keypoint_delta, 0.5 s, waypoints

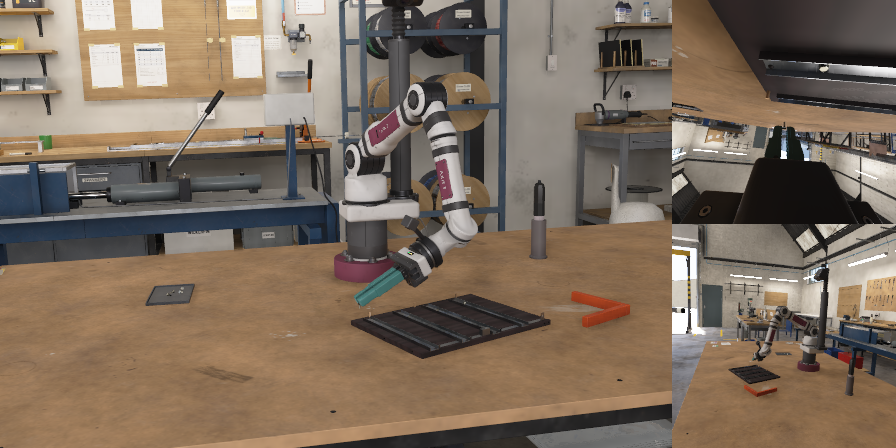R 39 388 1324, -82 46 -33, 40 6 -92, 6. Camera 447, -1 18 98, 100 3 0

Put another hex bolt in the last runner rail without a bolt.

R529525504513495460513492473
